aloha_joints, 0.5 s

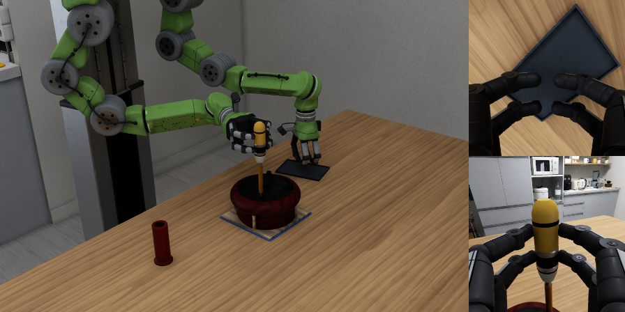R joints -37 -36 64 68 -63 -82 -162, 547 -136 258, 85 -53 -1, -53 -85 -1, 22, tips 18 -20 145, 18 18 144, -18 19 144, -18 -19 145. L joints 2 -14 68 40 38 -115 -6, 505 213 34, 0 0 -100, -75 66 0, 11, tips 18 13 131, 18 -14 130, -18 -13 131, -18 13 131. Torso joints 708. Base. Camera 1258 -1321 883, -50 75 -43, 84 54 -4
[0.034, -0.243, 1.188, 0.692, 0.664, -2.007, -0.096, 0.09, 0.018, 0.013, 0.131, 0.018, -0.014, 0.130, -0.018, -0.013, 0.131, -0.018, 0.013, 0.131, -0.651, -0.627, 1.110, 1.190, -1.106, -1.430, -2.829, 0.18, 0.018, -0.020, 0.145, 0.018, 0.018, 0.144, -0.018, 0.019, 0.144, -0.018, -0.019, 0.145, 0.708, 0.000, 0.000, 0.000]

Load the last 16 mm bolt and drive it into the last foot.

[0.034, -0.244, 1.189, 0.692, 0.664, -2.007, -0.096, 0.09, 0.018, 0.013, 0.131, 0.018, -0.014, 0.130, -0.018, -0.013, 0.131, -0.018, 0.013, 0.131, -0.644, -0.629, 1.107, 1.190, -1.111, -1.422, -2.825, 0.06, 0.018, 0.007, 0.131, 0.017, -0.020, 0.121, -0.019, -0.018, 0.123, -0.019, 0.019, 0.123, 0.708, 0.000, 0.000, 0.000]
